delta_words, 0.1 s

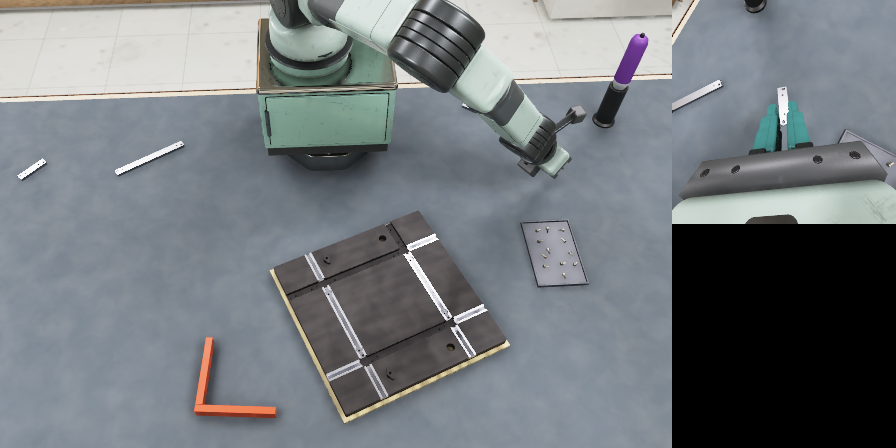R 427 1001 869, 46 80 39, 65 0 -76, 13. Camera 1071, 0 81 58, 100 0 0

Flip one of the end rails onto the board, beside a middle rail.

R left 3 up 13 near 4 tipnear 6 tipleft 7 close 3
